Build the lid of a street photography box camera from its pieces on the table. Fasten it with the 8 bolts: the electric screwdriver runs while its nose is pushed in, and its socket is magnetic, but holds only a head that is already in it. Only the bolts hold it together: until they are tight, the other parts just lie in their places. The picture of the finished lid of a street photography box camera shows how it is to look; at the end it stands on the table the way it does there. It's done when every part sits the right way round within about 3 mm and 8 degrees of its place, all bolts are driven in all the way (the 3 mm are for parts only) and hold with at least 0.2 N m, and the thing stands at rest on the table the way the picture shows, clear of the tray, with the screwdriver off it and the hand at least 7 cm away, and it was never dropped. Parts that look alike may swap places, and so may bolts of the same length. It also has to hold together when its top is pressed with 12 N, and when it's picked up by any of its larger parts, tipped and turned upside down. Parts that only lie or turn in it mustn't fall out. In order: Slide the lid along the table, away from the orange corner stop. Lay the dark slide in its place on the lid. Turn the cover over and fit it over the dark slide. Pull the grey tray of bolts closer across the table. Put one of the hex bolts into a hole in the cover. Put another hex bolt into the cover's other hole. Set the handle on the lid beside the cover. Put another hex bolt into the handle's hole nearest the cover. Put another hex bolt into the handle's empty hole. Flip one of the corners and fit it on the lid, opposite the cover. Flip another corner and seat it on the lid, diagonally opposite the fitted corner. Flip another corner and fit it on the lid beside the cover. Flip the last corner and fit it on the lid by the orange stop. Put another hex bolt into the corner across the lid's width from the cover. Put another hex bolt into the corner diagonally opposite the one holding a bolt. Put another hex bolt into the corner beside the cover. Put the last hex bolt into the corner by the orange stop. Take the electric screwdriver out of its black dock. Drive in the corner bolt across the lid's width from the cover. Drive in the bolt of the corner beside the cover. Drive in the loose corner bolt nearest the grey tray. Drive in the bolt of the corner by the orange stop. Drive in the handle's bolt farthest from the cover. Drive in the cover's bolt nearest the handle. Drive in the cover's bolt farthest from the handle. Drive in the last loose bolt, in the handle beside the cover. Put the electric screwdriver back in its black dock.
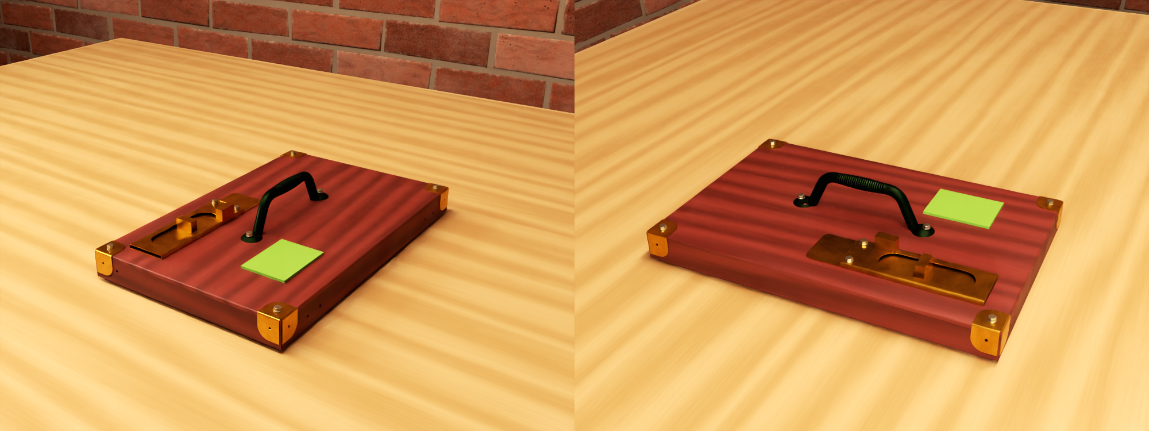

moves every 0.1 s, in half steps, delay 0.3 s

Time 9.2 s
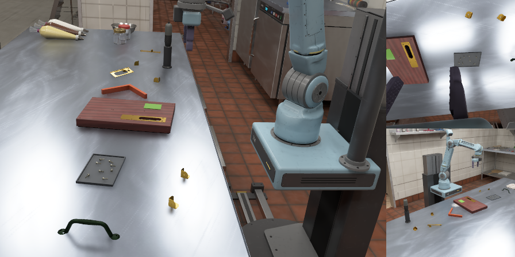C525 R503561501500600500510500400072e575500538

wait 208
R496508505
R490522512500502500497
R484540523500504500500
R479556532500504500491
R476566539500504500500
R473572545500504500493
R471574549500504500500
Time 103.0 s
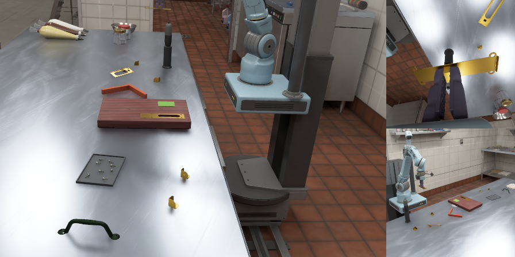C525 R470567692500600501400500500007e549503681

R516500395500498500500
R515504396
R515508396
R517512400498498499500
R517514400497496500500
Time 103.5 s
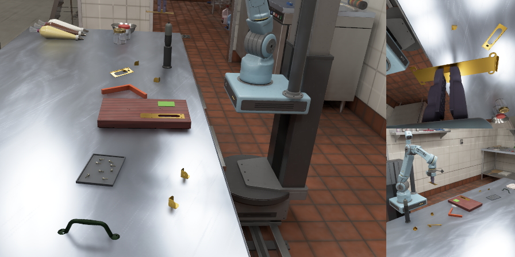C525 R475567664500600501400500497007e554503675

R515514399
R515516399500498500500
R515520399
R515522402500498500500
R514526403
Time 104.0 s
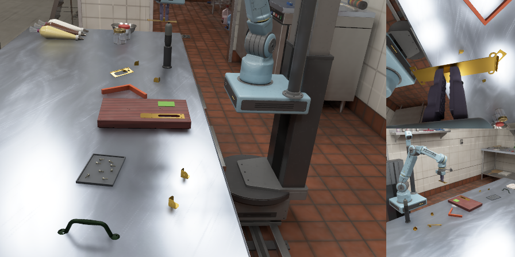C525 R479570636500600500400500496007e554505665

R513532402499498502500e494530441
R513536405499496502500
R516542407
R513546410
R515552409498498499500
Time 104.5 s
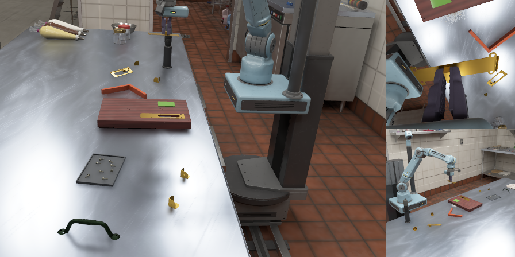C525 R482578608500600500400500494007e552512651

R515556412
R514560419500498500500
R513564423
R511572429499498502500
R510578436
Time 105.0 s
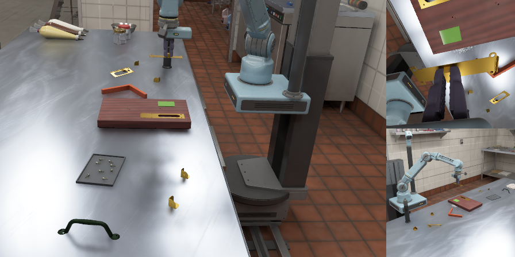C525 R486591584500600500400500492007e549524635

R510586446
R507592459500498500500
R506592474
R504586485497498500500
R501570496
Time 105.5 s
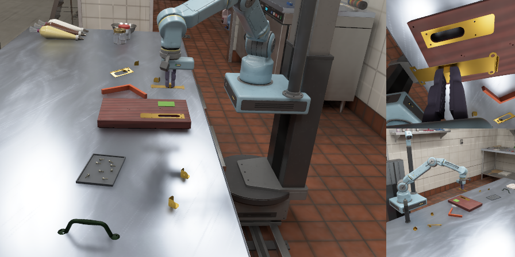C525 R489613567500600500400500491007e547539621

R498552499
R498532499
hold
hold
hold
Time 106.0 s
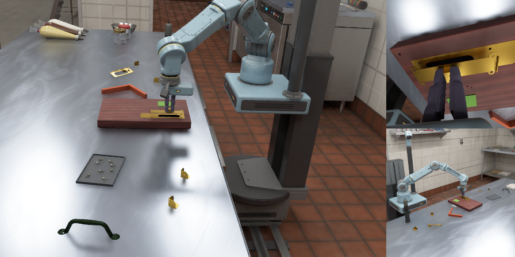C525 R490632564500600500400500490007e545549615

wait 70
R497502500503500500500
R494508501
R494510501504500498500
R497508500
R498506499
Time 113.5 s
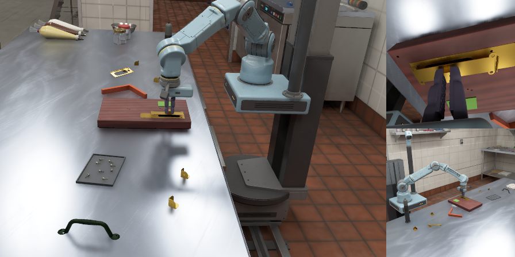C525 R490633563500600500401500490007e544550615

hold
hold
hold
hold
hold
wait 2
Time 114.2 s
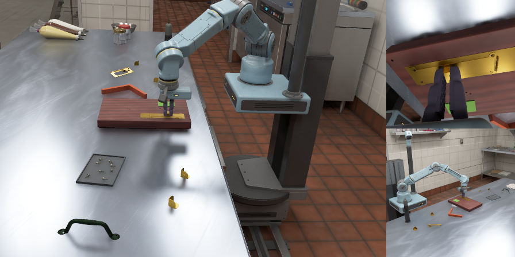C525 R489635563501600502401501490007e543552614

hold
hold
R500502500
R500504500
hold
R500506500
hold
hold
hold
R500504500
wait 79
R500506500500500500510
hold
hold
hold
hold
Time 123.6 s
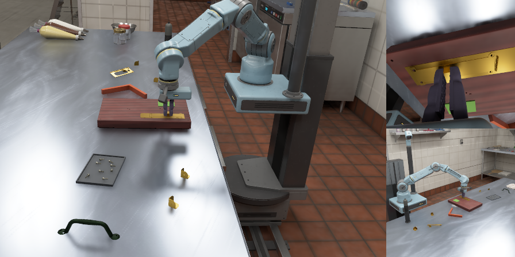C525 R489635563501600502401501490008e543552614

R497498500
hold
R497498500
hold
hold
hold
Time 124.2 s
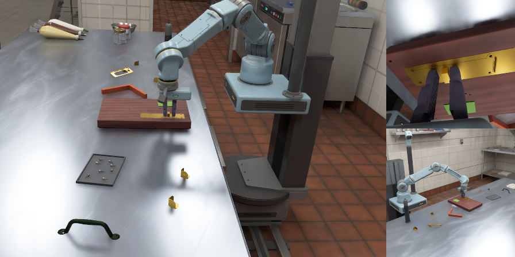C525 R489635563501600502401501490017e543552614

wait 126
R500488500
R500474500
R500460503499500502500
R495454509499504502500
R483458537497510500500
R466466568496516499504
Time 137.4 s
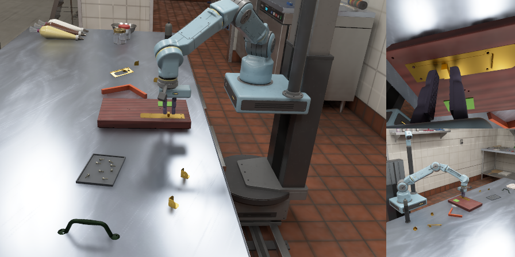C525 R488633564501600502401501490017e543551614

R458470587496520499500
R457474591497520500496
R456480593497518500500
R454484591494516501500
R454486591494516501500
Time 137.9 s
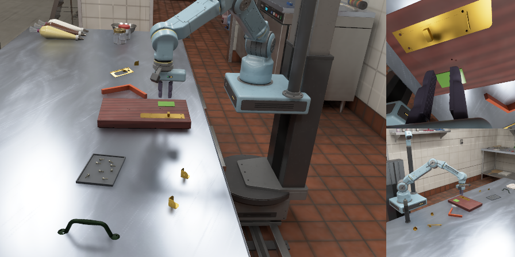C525 R482622576500600499400500501021e542540622

R452486590497516500500
R454486589497516500500
R454488591497516500500
R454488591496516502504
R453492593496516502500
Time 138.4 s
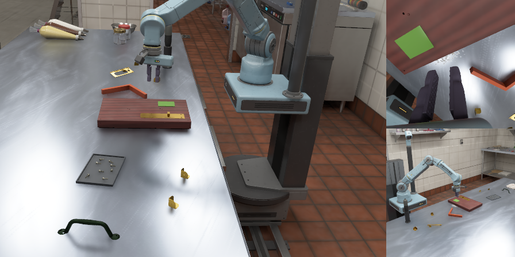C525 R470617602499600495401500517018e537531635

R451492595497516500500
R451494592497516500500
R451496595496516502500
R453498596496516502500
R454500594496516502500
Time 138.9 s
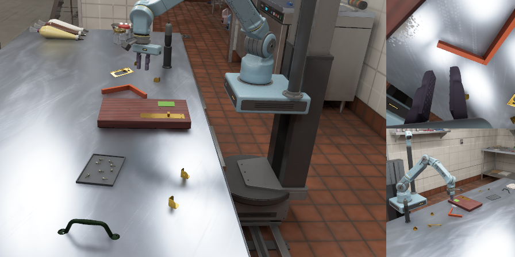C525 R457615627497600492405500532022e530527647

R453502593496516502503
R453502596497518503503
R453504596497520503496
R457512588496520502500
R461520577495518503500
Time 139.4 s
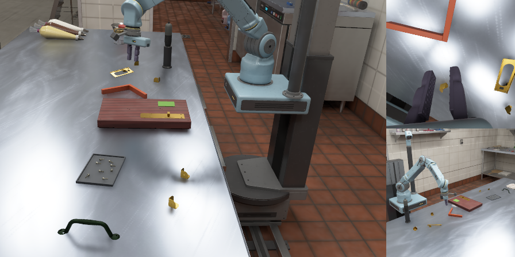C525 R444614653494599488411500546023e520528659

R477526548497512503500
R493530518499506502500
R499522502
hold
hold
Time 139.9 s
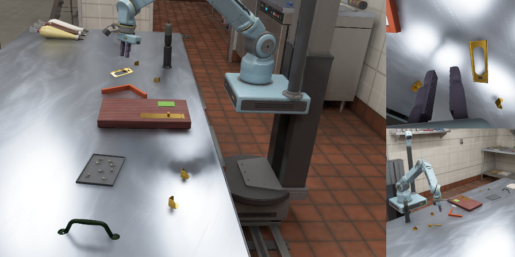C525 R434618675490599486420500560019e511532669

hold
hold
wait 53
R500504503503502503500
R498508512507502503500
R493518525513502506497
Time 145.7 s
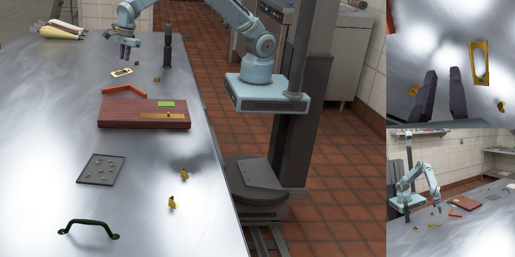C525 R434621675489598486420500561019e510533668

R487532544521502509500
R485544557526502513500
R483548566527502514500
R483548566527502514500
R487538554524502512500
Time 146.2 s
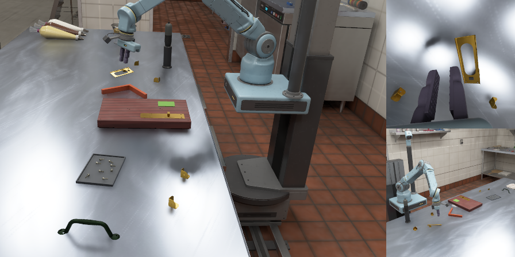C525 R432626682483599499422488561016e509535666

R491526539520502511503
R495518525515500507500
R498508512509500505497
hold
R502500501
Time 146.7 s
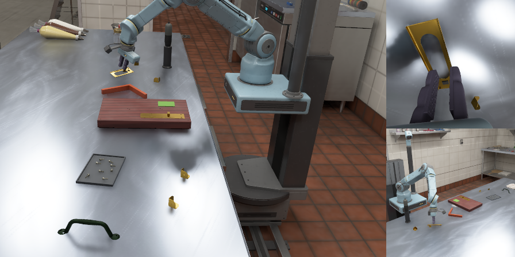C525 R428637697473594520425466558020e505543662

hold
hold
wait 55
R497504500
R495510503498498499500
R493514505
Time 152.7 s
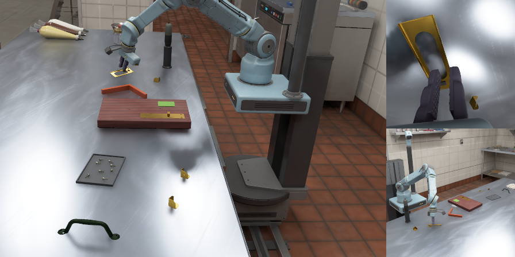C525 R428637698472593523426464557014e505544660

R495512503
R498512499499500502500
R500510500
hold
R500502500
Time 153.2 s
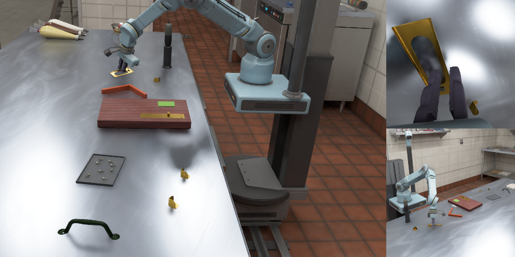C525 R427640698472593522425464556014e504545662

R500500500500500500492
hold
hold
R500500500500500500497
hold
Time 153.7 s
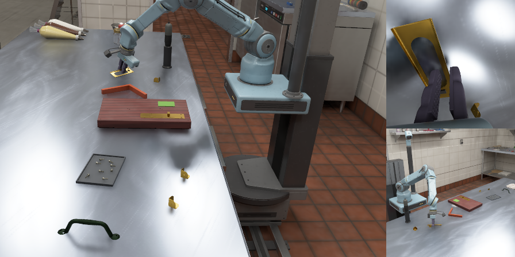C525 R427641698471593521426464557008e503546662

hold
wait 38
R500498500
R500486500
R500470500
R501454496498496499500
